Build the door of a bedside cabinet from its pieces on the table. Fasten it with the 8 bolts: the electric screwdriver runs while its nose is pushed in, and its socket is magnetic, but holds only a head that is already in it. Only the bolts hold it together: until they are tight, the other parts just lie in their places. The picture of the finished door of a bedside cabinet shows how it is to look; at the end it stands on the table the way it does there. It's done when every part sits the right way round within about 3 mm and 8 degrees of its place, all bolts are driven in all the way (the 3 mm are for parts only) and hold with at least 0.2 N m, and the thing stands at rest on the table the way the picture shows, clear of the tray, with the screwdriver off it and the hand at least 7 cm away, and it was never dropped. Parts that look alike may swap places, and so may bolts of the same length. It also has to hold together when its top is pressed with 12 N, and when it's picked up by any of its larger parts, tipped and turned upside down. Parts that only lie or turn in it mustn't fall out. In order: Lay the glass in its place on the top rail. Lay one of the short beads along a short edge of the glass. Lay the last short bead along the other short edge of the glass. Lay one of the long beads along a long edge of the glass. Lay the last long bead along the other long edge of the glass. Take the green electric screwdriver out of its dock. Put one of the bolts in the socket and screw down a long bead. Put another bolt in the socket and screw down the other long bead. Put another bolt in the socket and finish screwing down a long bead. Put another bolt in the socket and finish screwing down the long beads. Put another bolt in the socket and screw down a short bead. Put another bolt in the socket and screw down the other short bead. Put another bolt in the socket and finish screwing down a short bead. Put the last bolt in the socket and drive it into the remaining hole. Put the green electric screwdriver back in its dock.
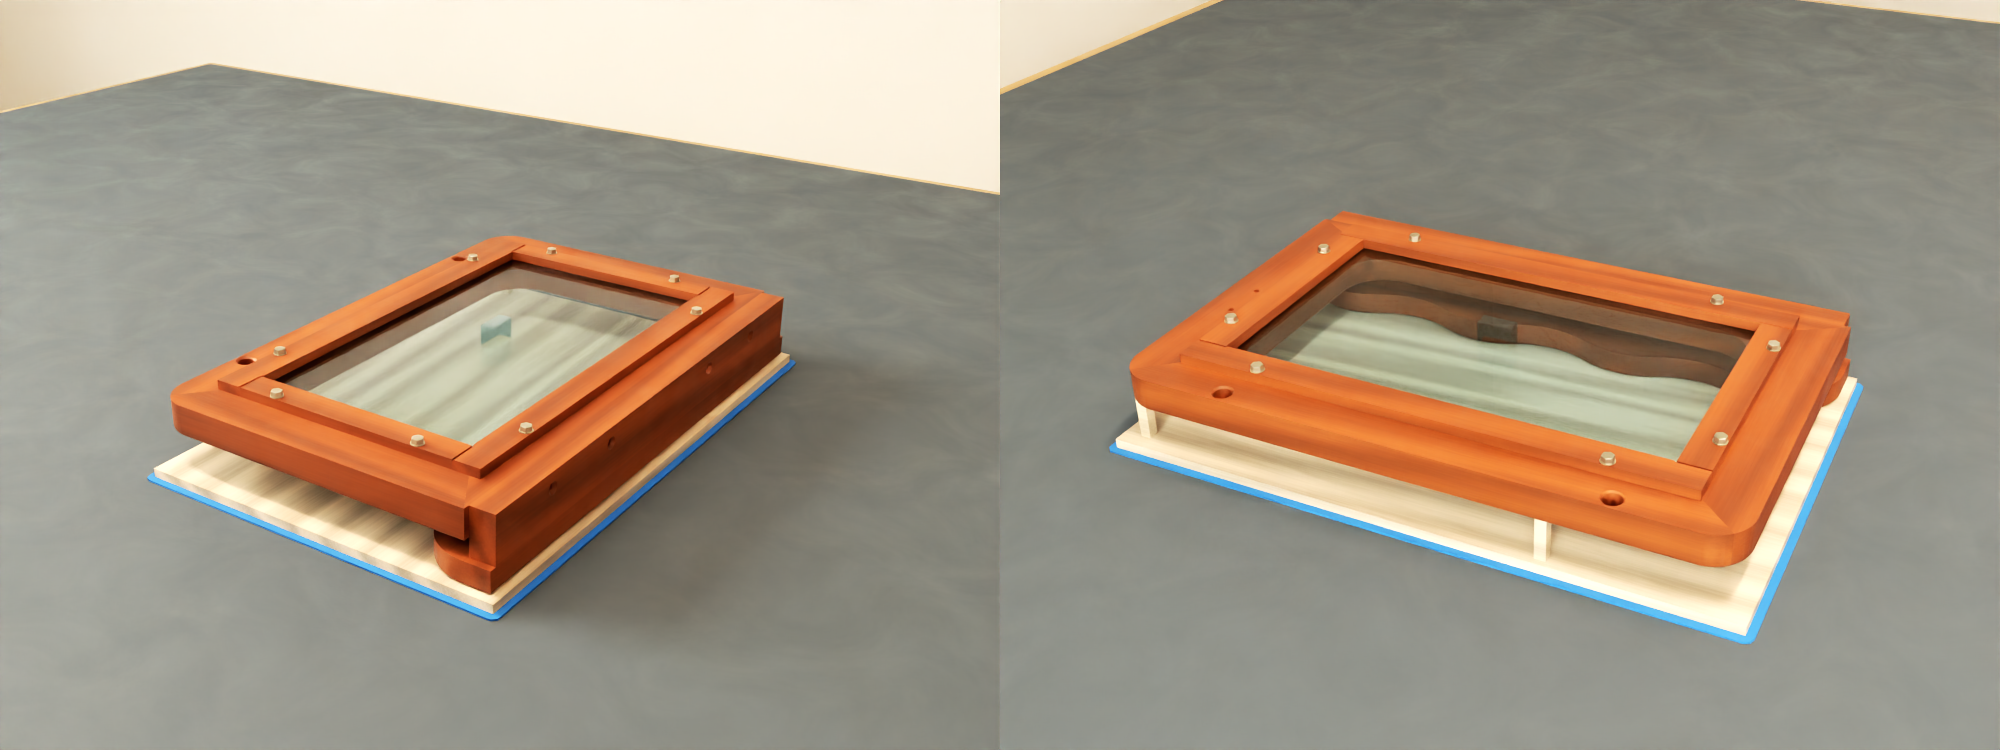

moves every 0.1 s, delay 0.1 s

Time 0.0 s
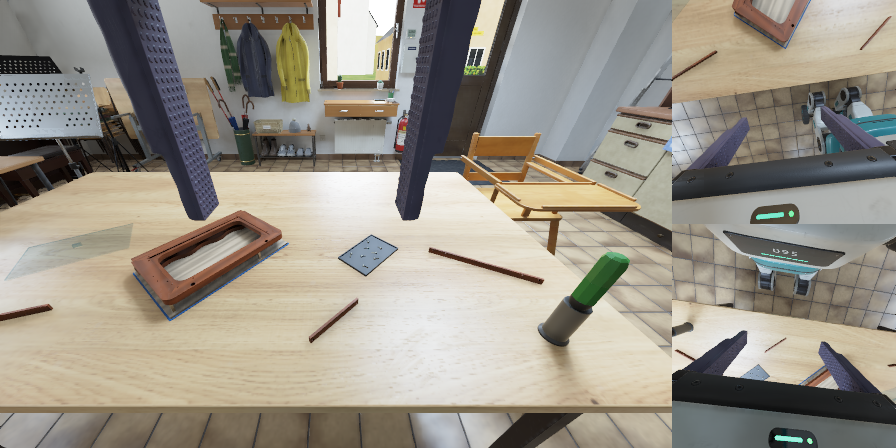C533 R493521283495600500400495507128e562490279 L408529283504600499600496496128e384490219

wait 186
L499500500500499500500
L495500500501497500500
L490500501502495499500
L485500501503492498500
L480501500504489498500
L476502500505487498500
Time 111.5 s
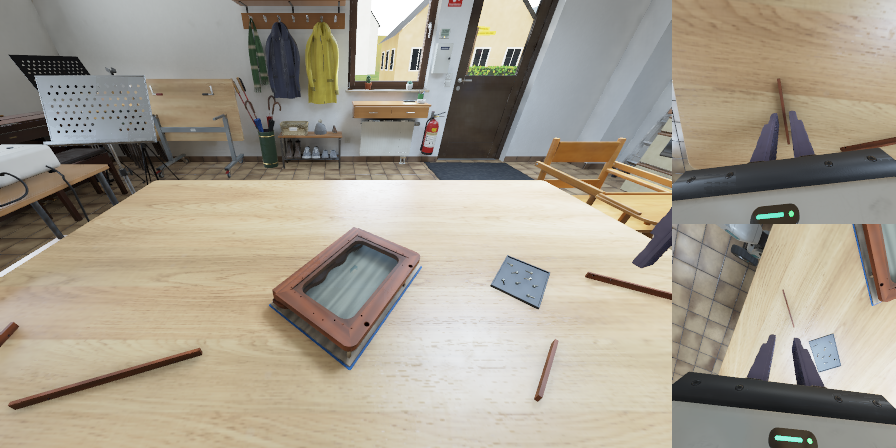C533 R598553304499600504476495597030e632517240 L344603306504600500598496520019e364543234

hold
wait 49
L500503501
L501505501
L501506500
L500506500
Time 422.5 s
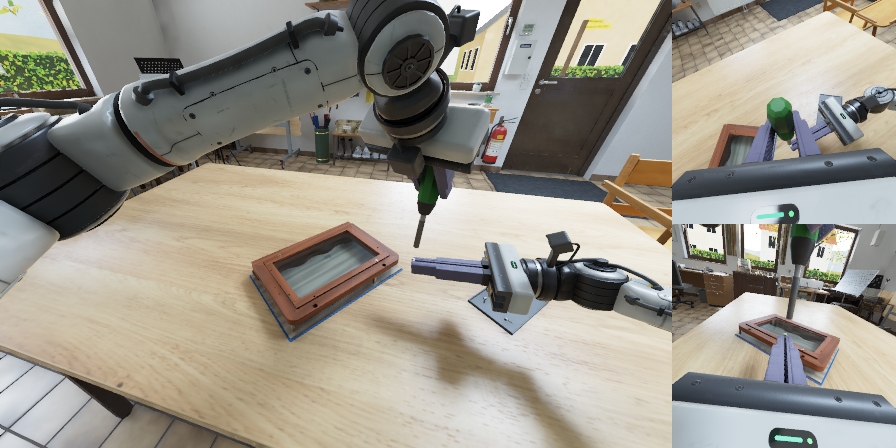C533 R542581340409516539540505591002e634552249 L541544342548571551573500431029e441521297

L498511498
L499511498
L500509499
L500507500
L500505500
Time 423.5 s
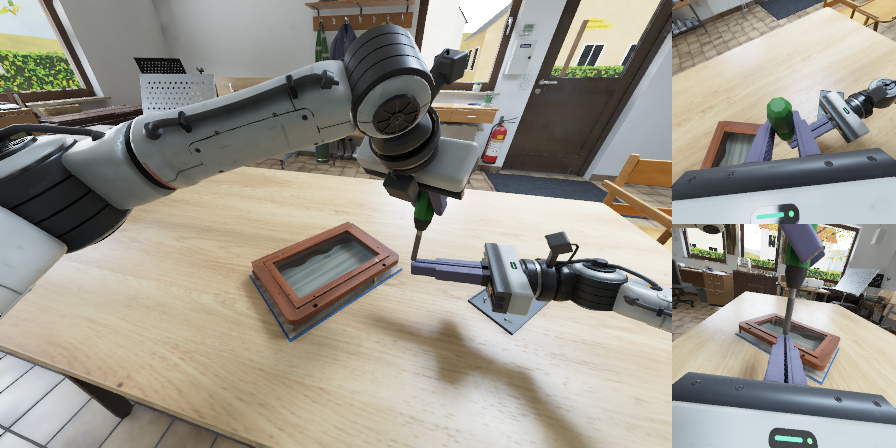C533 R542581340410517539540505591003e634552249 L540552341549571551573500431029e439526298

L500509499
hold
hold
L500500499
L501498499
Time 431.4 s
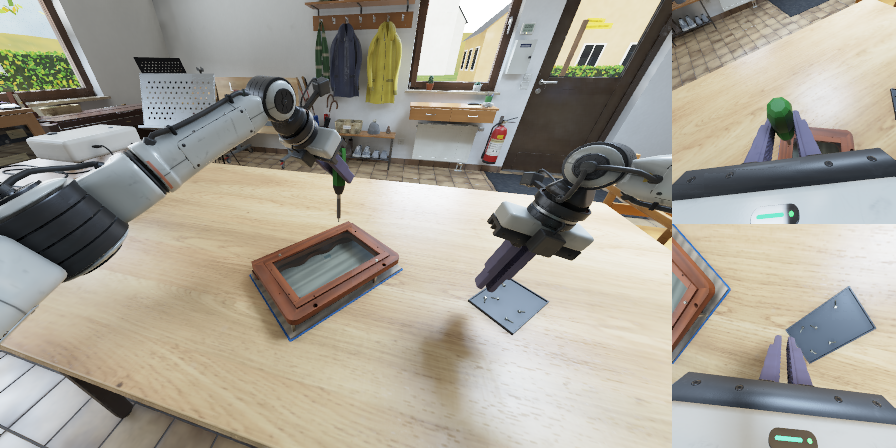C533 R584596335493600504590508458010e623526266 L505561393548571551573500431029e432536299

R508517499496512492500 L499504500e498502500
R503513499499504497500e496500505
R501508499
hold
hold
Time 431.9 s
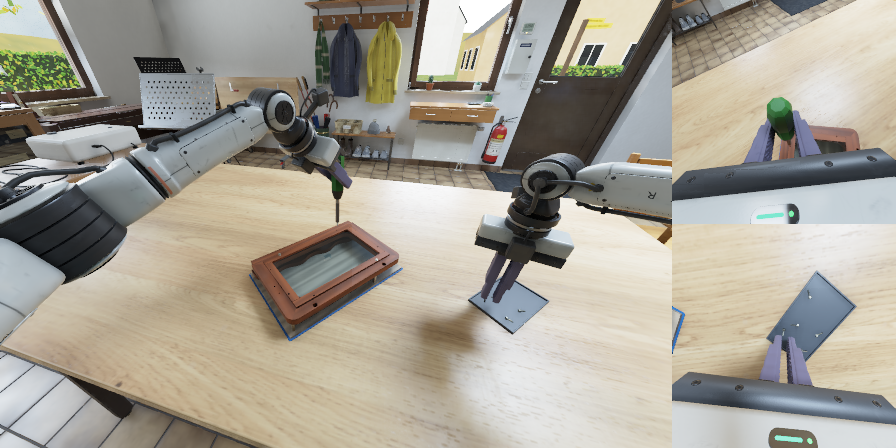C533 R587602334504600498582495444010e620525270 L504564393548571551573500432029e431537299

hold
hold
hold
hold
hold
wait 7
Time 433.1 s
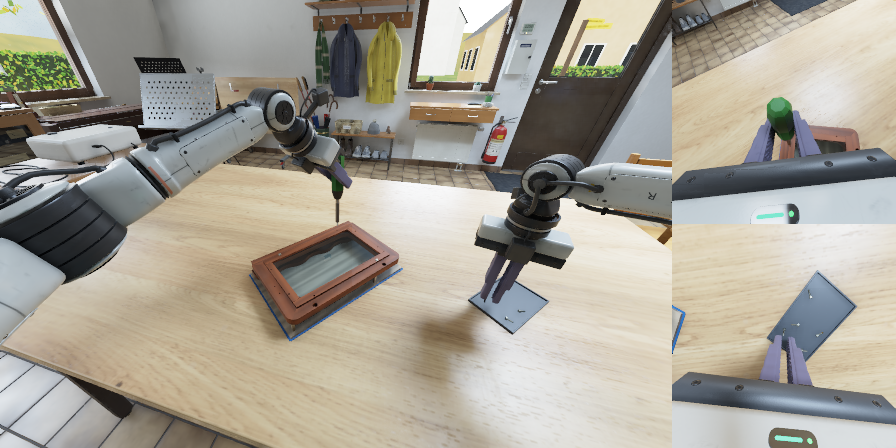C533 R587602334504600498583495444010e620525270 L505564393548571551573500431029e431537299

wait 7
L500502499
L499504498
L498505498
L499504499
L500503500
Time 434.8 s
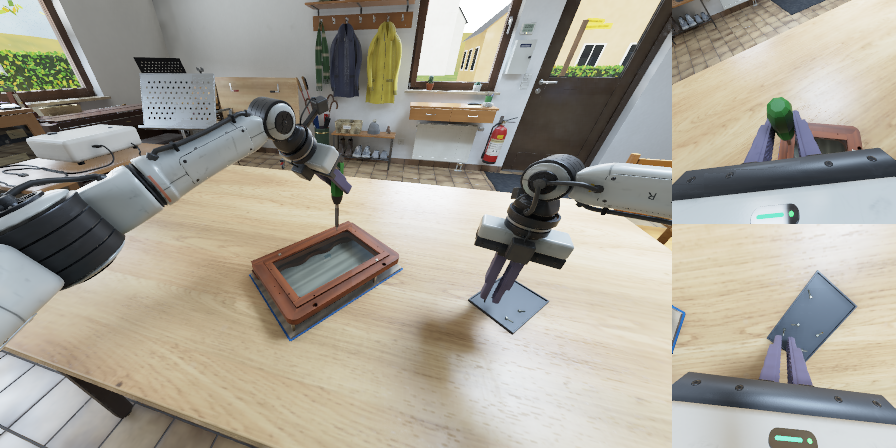C533 R587602334504600498583495444010e620525270 L504567393548571551573500431029e430539299

hold
hold
L500500500
hold
L499499500
L499499499
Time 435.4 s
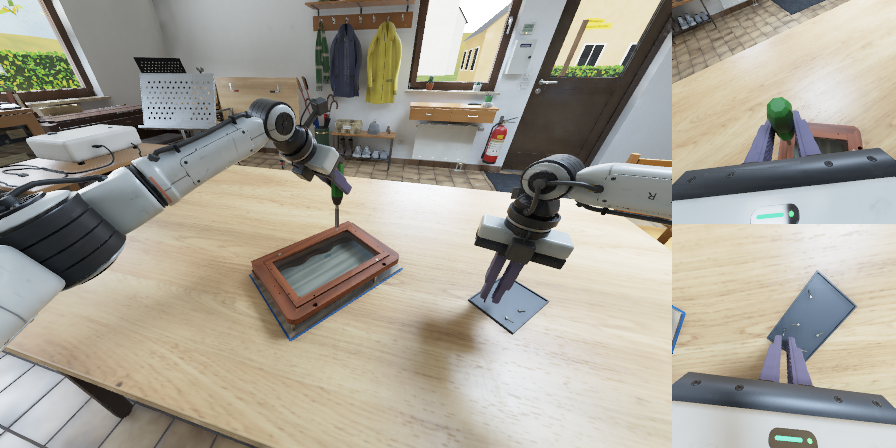C533 R587602334504600498583495444010e620525270 L504567393548571551573500431029e430539299

hold
hold
L501500499
L501500500
hold
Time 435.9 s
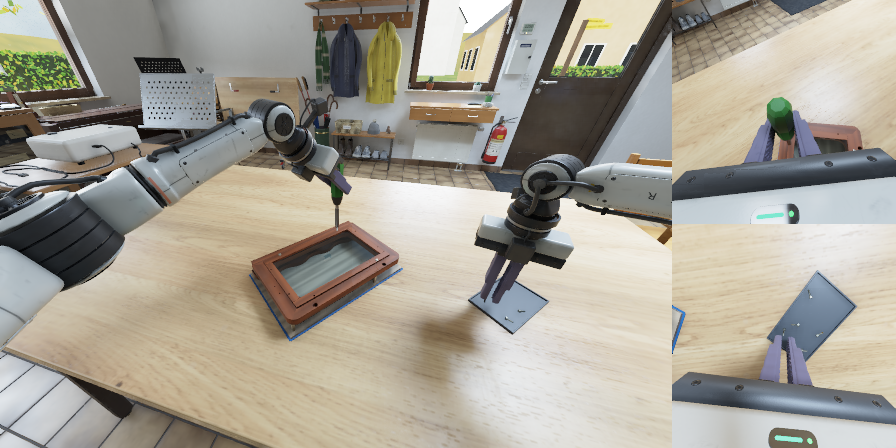C533 R587602334504600498583495444010e620525270 L504568393548571551573500431029e430539299

hold
L499498500
L499499500
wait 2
L500500499
hold
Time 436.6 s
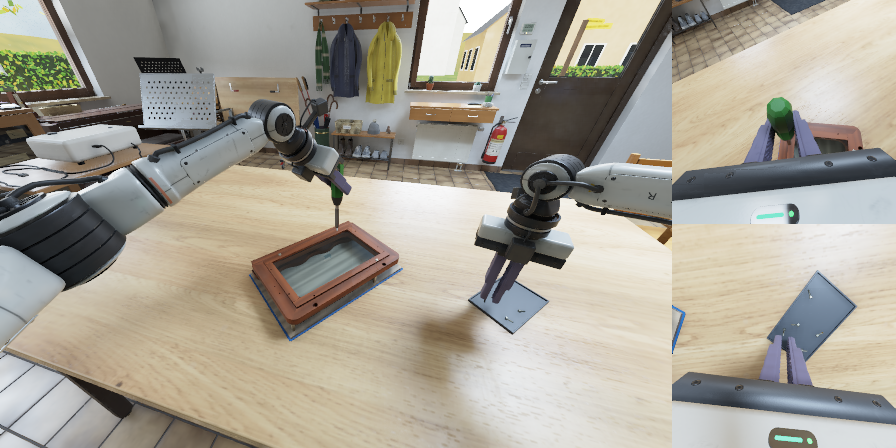C533 R587602334504600498583495444010e620525270 L504568393548571551573500431029e430539299

L500501500
L500501500
L500501499
L500501499
L500501500
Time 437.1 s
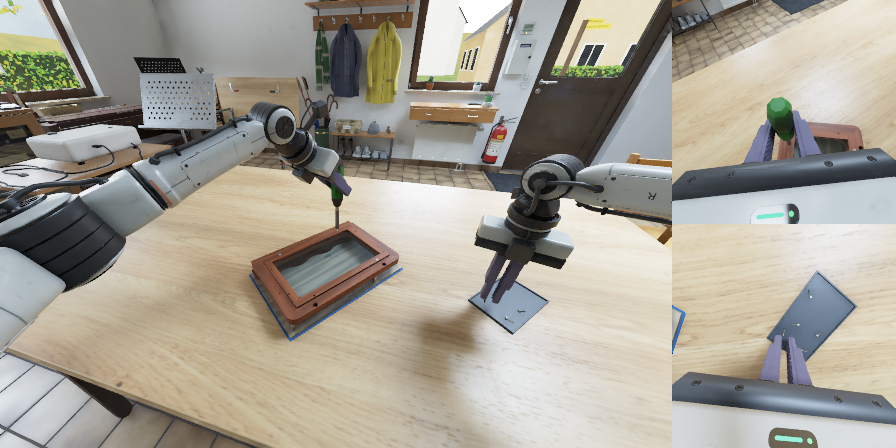C533 R587602334504600498583495444010e620525270 L504569393548571552573500432029e429540299

L500501500
L500502500
hold
L500504500
hold
L500499500
hold
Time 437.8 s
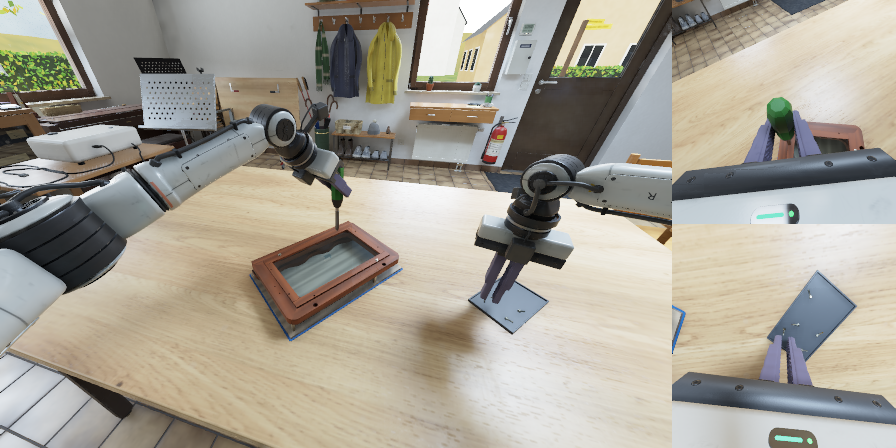C533 R587602334504600498583495444010e620525270 L504569393548571552573500431029e429540299

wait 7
L500500500
L500501500
L500502500
L500504500
L500505500
L500505500
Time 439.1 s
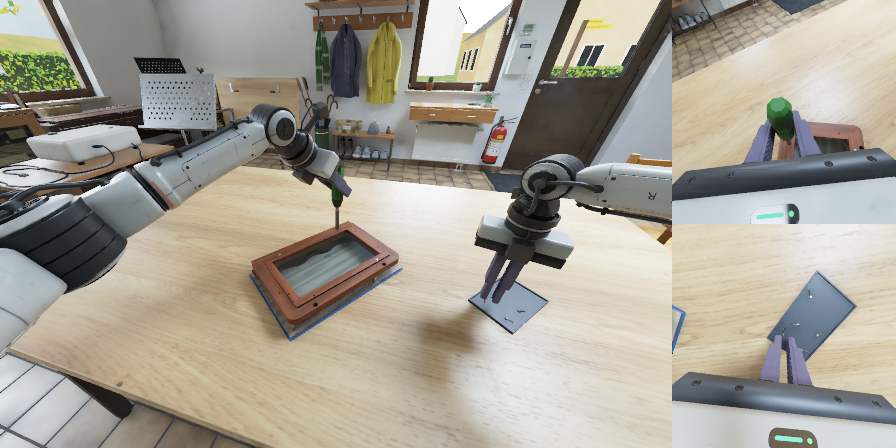C533 R587602334504600498583495444010e620525270 L504569393548571552573500431029e429540300

L500506500
hold
L500506500
hold
hold
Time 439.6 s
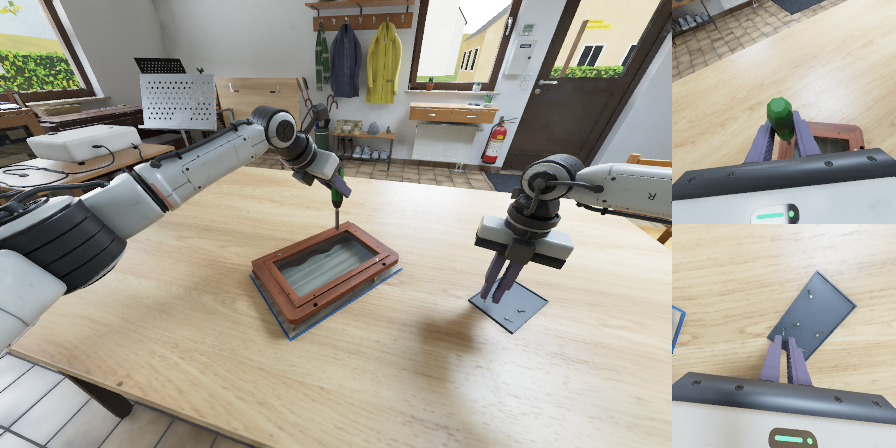C533 R587602334504600498583495444010e620525270 L504570393548571552573501431029e429541300

L500506500
hold
hold
hold
L500506500
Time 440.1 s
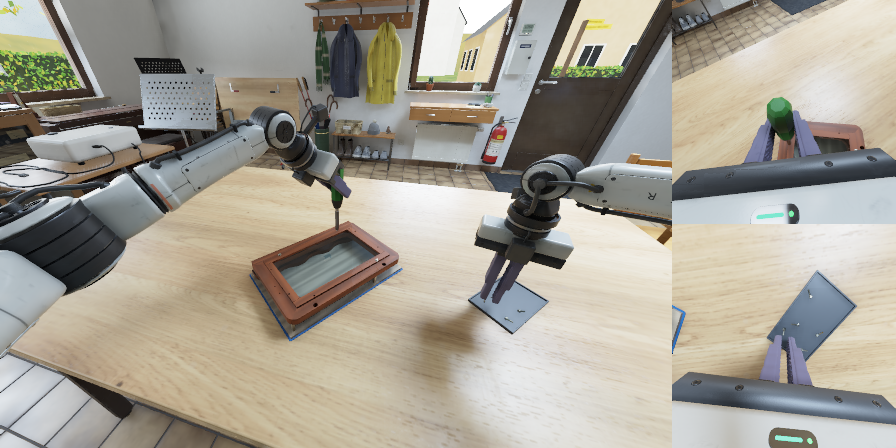C533 R587602334504600498583495444010e620525270 L504570393548571552573500432029e429541299

hold
hold
L500506500
hold
L500506500
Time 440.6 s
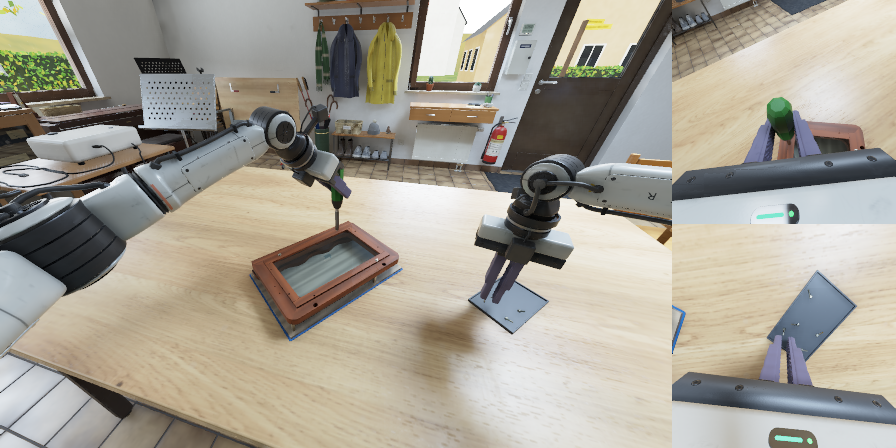C533 R587602334504600498583495444010e620525270 L504570393548571552573500431029e429541299

hold
L500506500
L500507500
hold
hold
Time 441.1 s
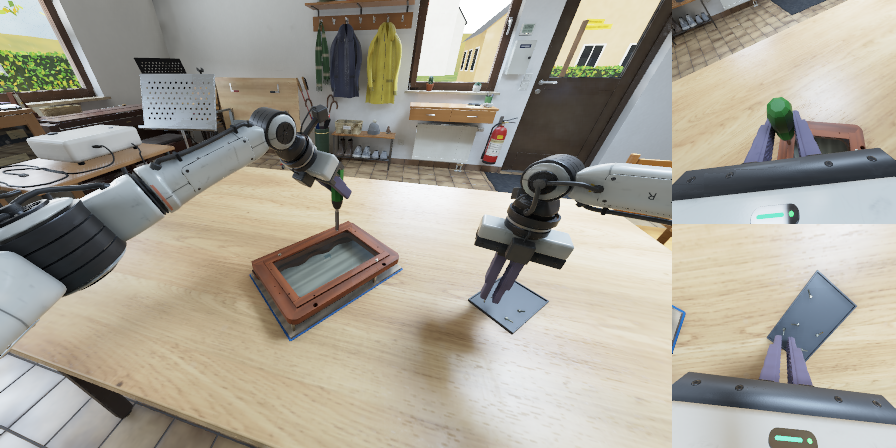C533 R587602334504600498583495444010e620525270 L504570393548571552573501432029e429541300

hold
hold
hold
L500506500
hold
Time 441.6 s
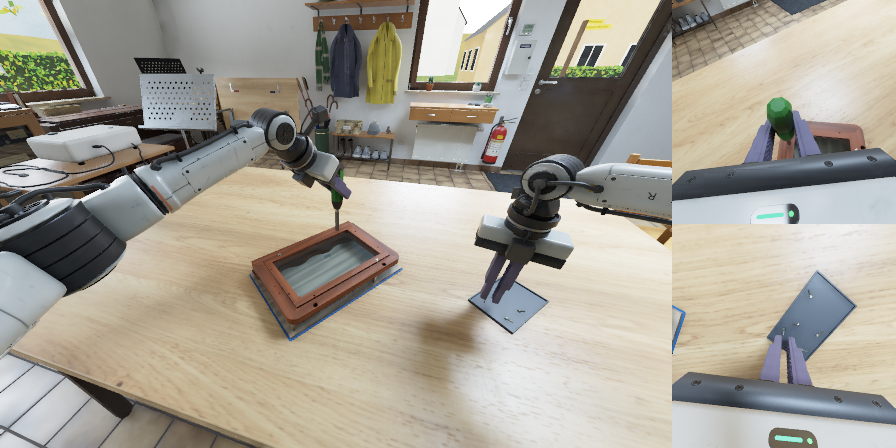C533 R587602334504600498583495444010e620525270 L504571393548571552573500432029e429541299

L500507500
hold
hold
hold
hold
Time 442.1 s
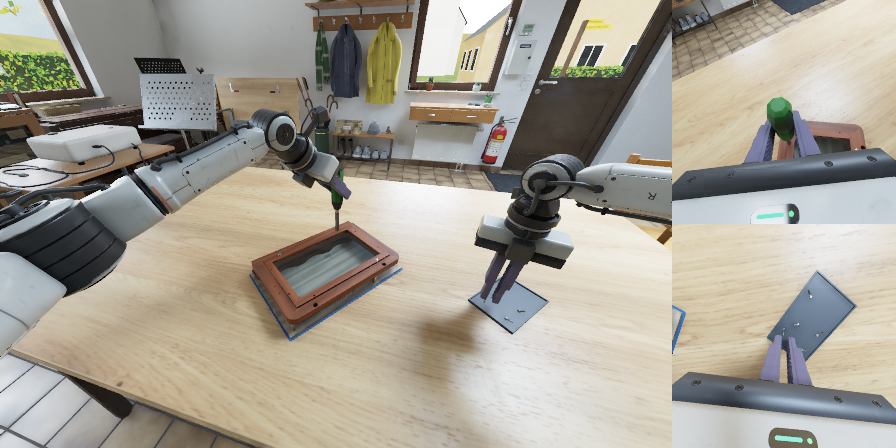C533 R587602334504600498583495444010e620525270 L504571393548571552573501431029e429541299

hold
L500507500
hold
hold
hold
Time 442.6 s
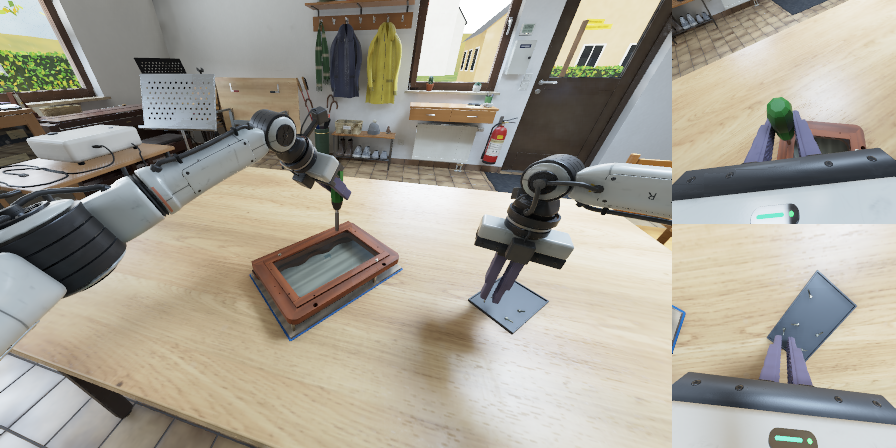C533 R587602334504600498583495444010e620525270 L504571393548570552573500432029e429542300

hold
L500505500
L500503500
L500501500
L500501500
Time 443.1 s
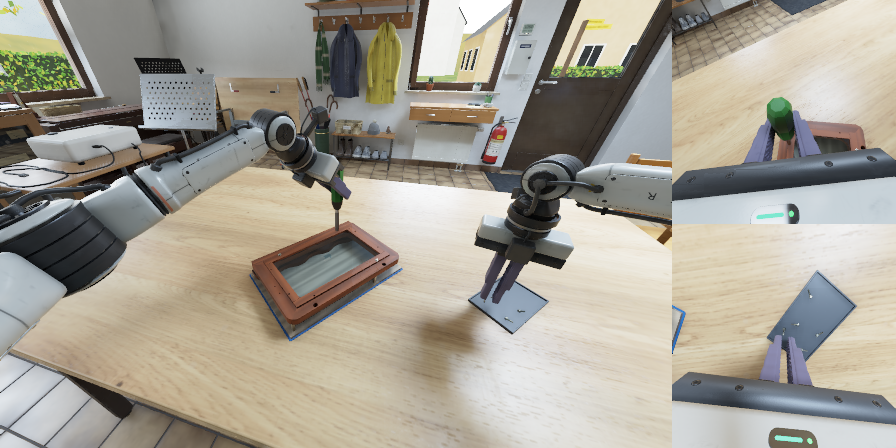C533 R587602334504600498583495444010e620525270 L504571393548571552573500432029e429541299

L500501500
L500501500
hold
hold
hold
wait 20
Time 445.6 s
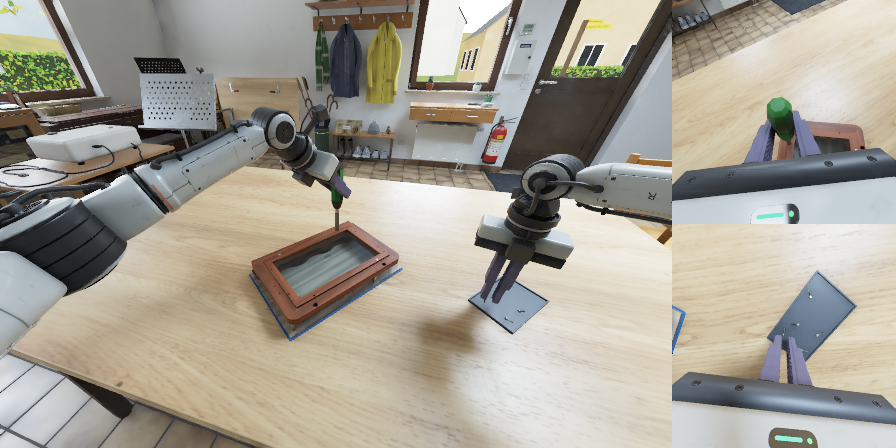C533 R587602334504600498583495444010e620525270 L504570393548571552573500431029e429541299

hold
hold
hold
hold
hold
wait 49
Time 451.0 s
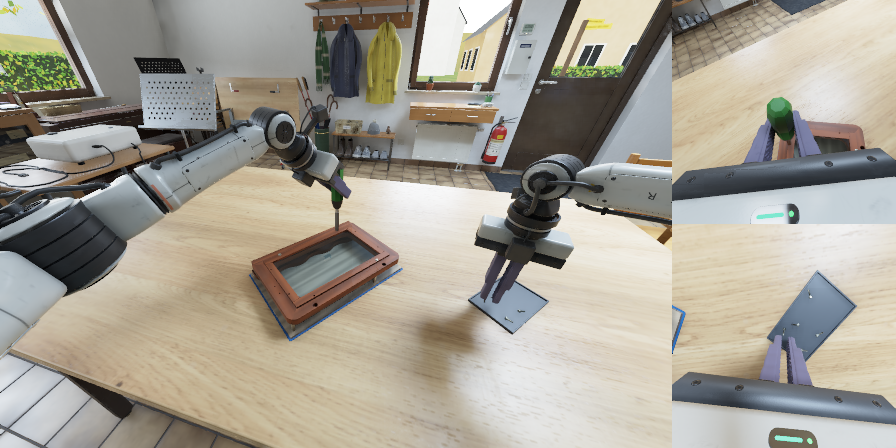C533 R587602334504600498583495444010e620525270 L504570393548571552573500431029e429541299

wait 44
R500500500499500500500
R500501500495500503500
R500503501491500506500
R500504502489500506500
R500503501489500506500
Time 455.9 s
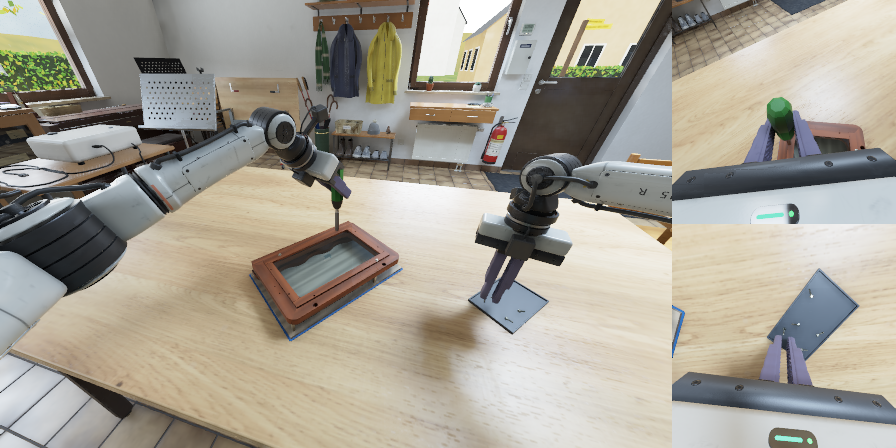C533 R587603335498599488583495444010e617527274 L504570393548571552573500432029e429541299

R500502501490501507500
R500503501493501505500
R500505500
R500506500
R500506499
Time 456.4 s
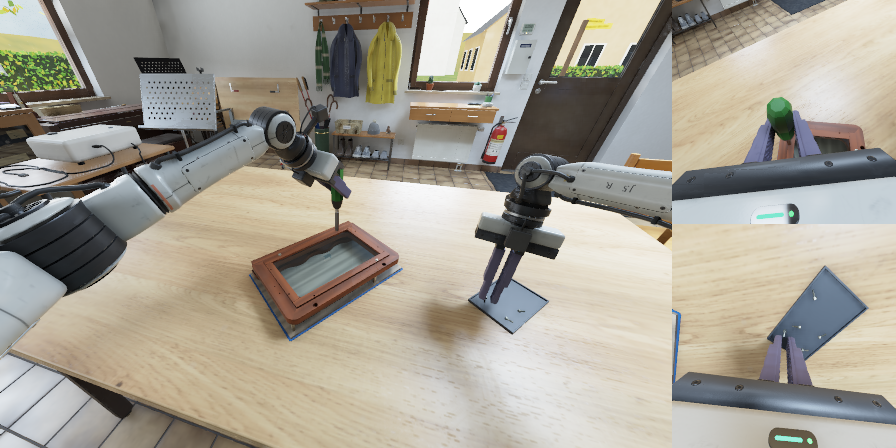C533 R587605335490597476583494444010e613530278 L504570393548571552573500431029e429541299

R500505499
R500504500
R500503501
R500503501
R500503501
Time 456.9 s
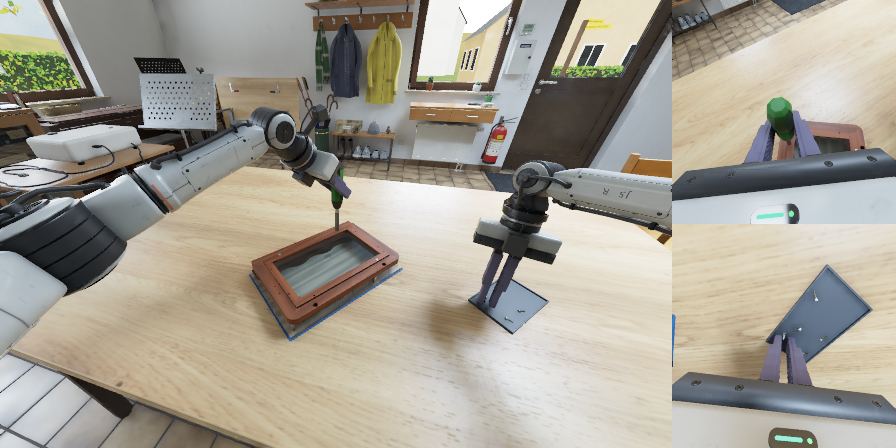C533 R587607335490597476583494444010e613531278 L504570393548571552573500431029e429541299

R500503500
R500500500 L500500500
hold
hold
hold
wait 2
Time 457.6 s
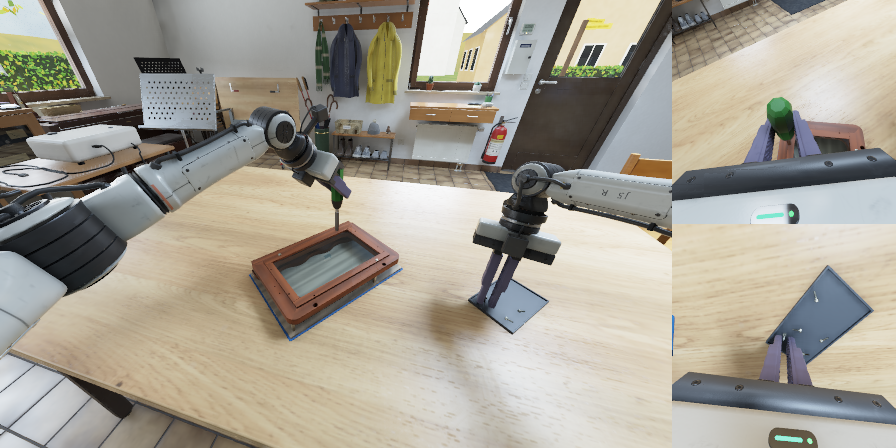C533 R587608335491597476583494444010e613531278 L504570393548571552573500431029e429541299

R500500500500500500497
hold
hold
hold
R500500500500500500497
hold
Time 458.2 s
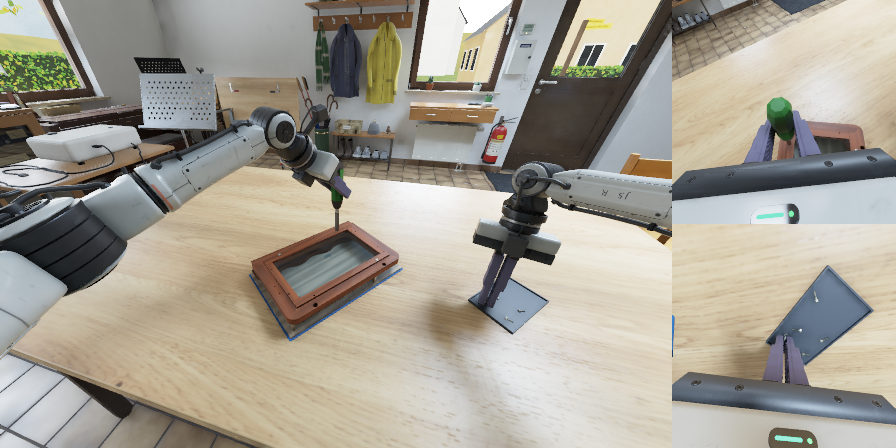C533 R587608335491597476583494444002e613531278 L504570393548571552573500431029e429541299

hold
hold
R501500500501500499500
R505499497504500497505
R509498495508500495500
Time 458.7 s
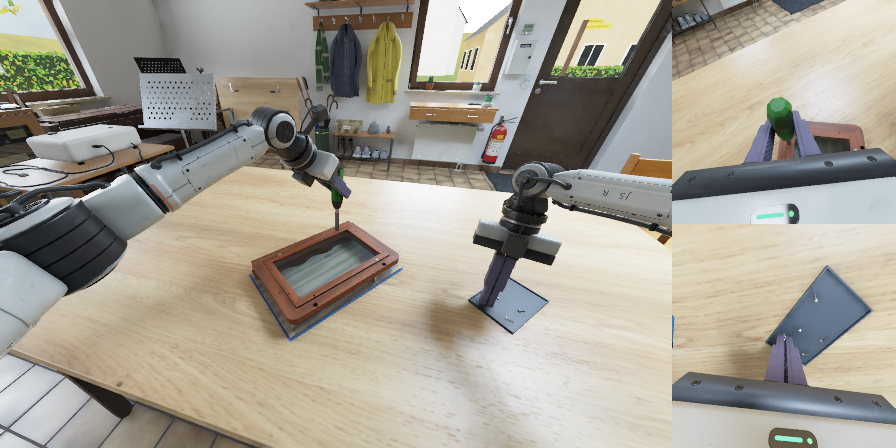C533 R588608334493597479583494444002e615530277 L504570393548571551573500431029e429541299

R509500494510500495500
R508501495509500494500
R505503497509500494500
R501504499508500495515
R500502500505500497507
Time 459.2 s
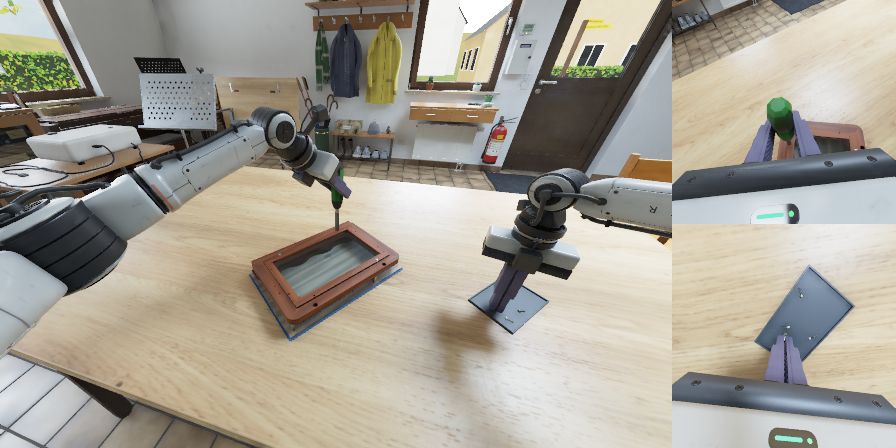C533 R591608332504600497582495443017e622528268 L504570393548571552573500431029e429541299

R500501500501500499495
hold
hold
hold
R500500500500500500497
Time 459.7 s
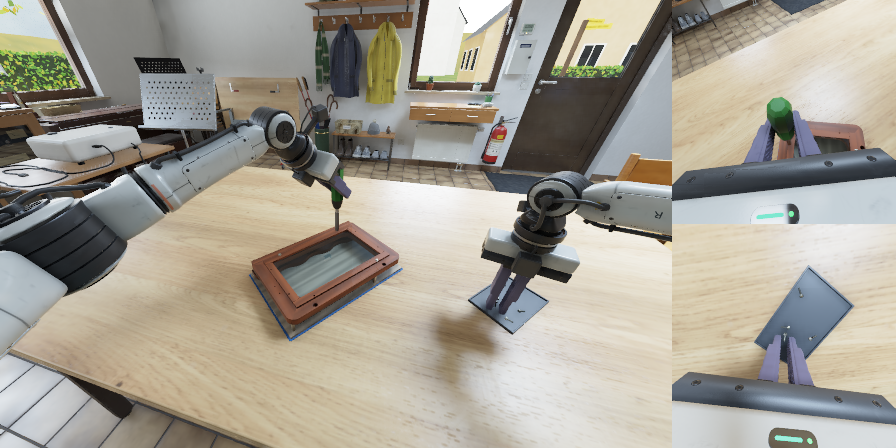C533 R591608332504600498582495443012e622528268 L504570393548571552573500431029e429541299

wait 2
R500500500500500500506
hold
R500501500
R500501499500500500497
hold
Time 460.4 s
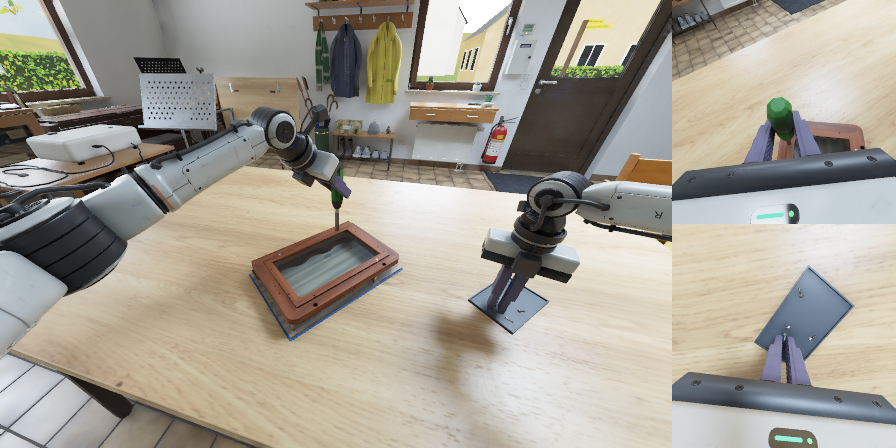C533 R591608332504600498582495443003e623528267 L504570393548571552573500431029e429541299

R500501499500499500497
hold
R500501500500500500500
R500501500500500500505
hold
hold
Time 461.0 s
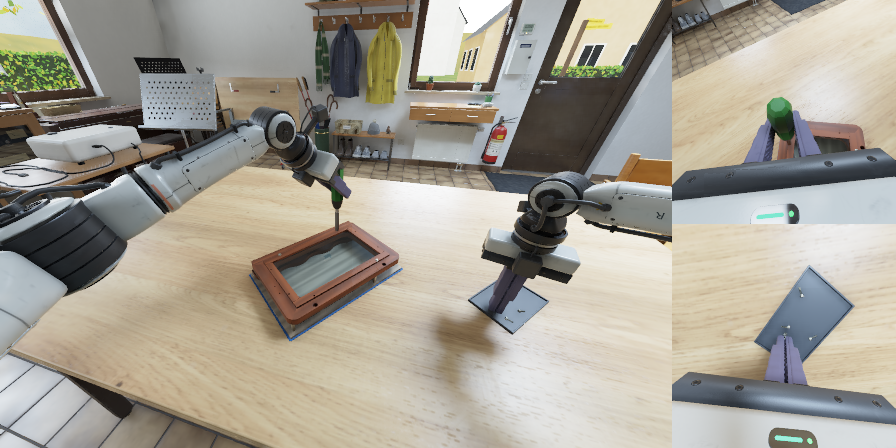C533 R591608332504600498582495444002e623528267 L504570393548571552573500431029e429541299

hold
hold
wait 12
R500499500 L500499500
R500492499 L500496500
R499483500500500501500 L500492500
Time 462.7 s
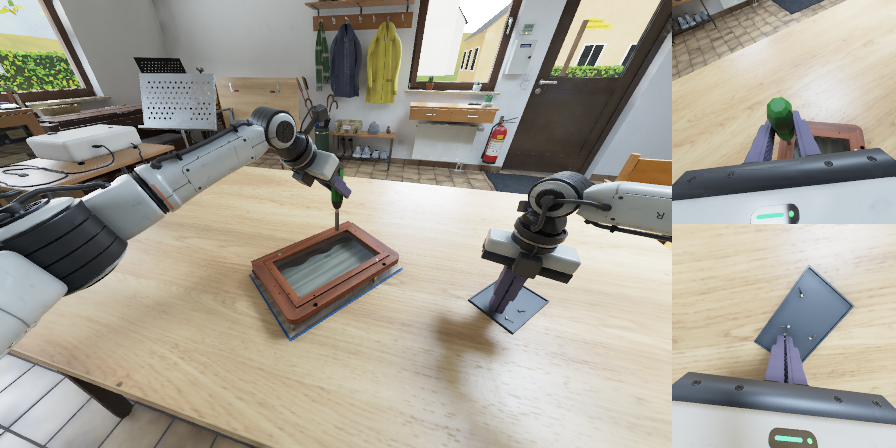C533 R591607332504600498582495444002e623528267 L504570393548571551573500431029e429541299

R497477500501497503500 L500486499
R493475500503491506500 L500480499
R485476501507482512500 L501475498
R479478502511474518500 L505470493
R475480501516469521500 L512471483
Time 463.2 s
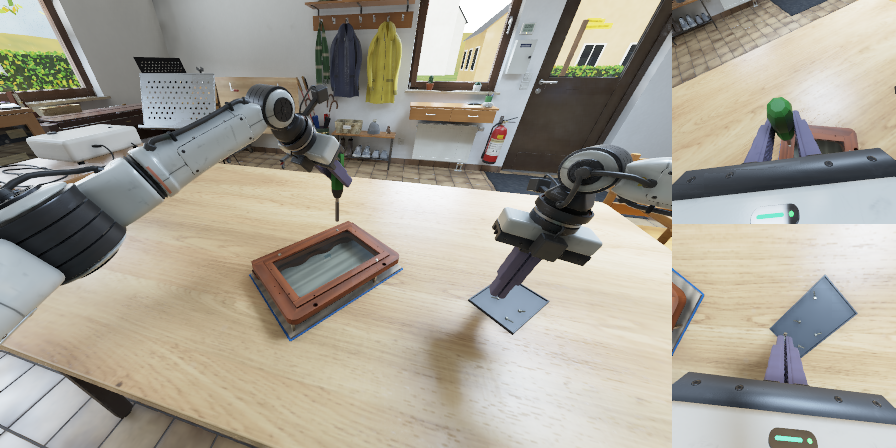C533 R585594333486599507593516468002e628528260 L505559391548571551573500431029e431535299

R472482501521467523500 L519475474
R471483502525467522500 L523478468
R471484502528468521500 L525481464e498487498
R472486501531471519500 L526484464
R474488501533475518500 L525486464
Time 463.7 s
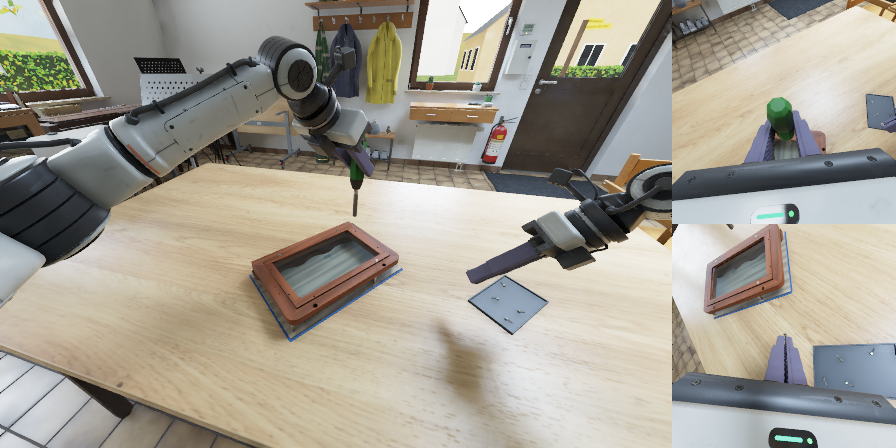C533 R568586336439574528577548542002e635539246 L518548374548571552573501432029e431529298

R477491501533479516500 L524488466
R479493500533483514500 L523489468e508488498
R479495499533486513500 L523491468
R480497500533488513500 L523493468
R479498502531491511500 L524494467
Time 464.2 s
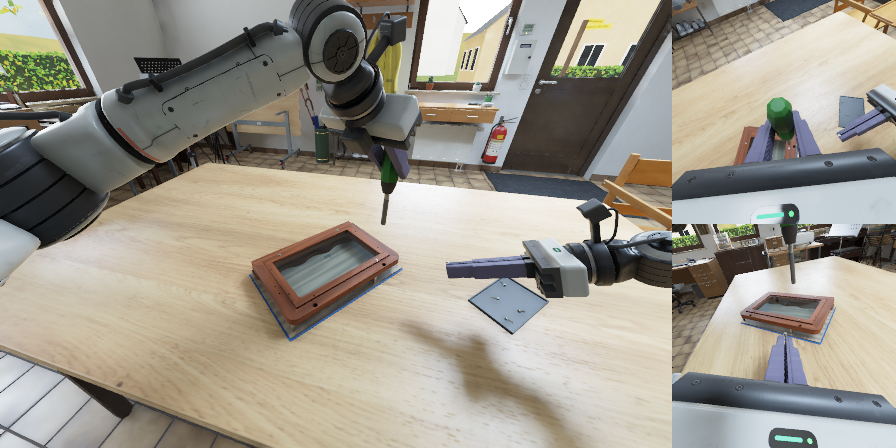C533 R556581337413532538546522586002e637546241 L531542355548571552573500432029e436523298

R473499505522494508500 L525496465
R470499507513497504500 L524499467
R474499508506499501500 L515505479
R482500506 L506509490499500500500e502500500
R491500503 L502506497
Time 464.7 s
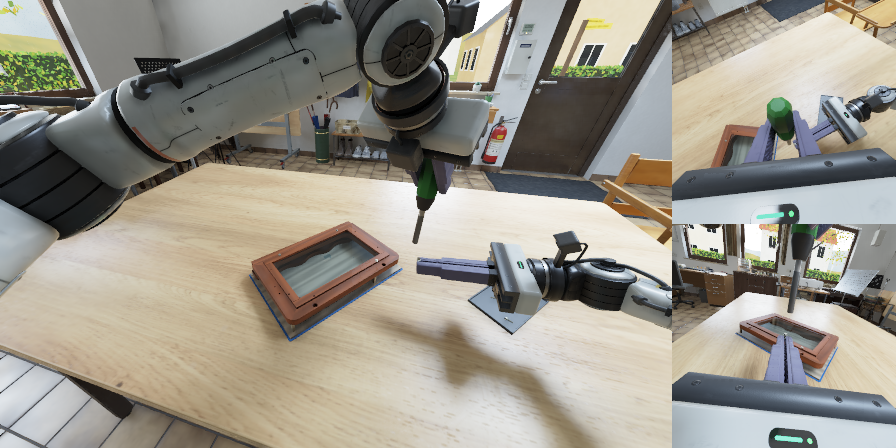C533 R542581340409517539540505591002e634552249 L541544341548571551573500432029e441521297

hold
hold
L500499499
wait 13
L500502500
L500508500
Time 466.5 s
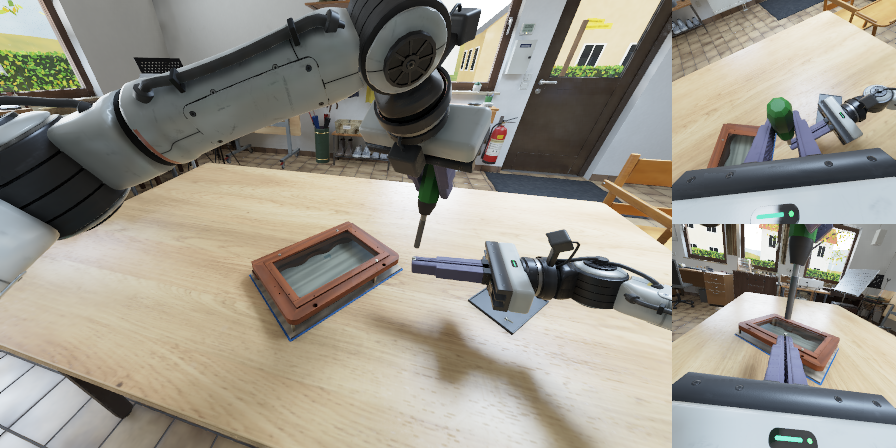C533 R542581340409517539540505591002e634552249 L541544341548571551573500432029e441521297

L499512500
L499511500
L500508500
L500506499
L500504499
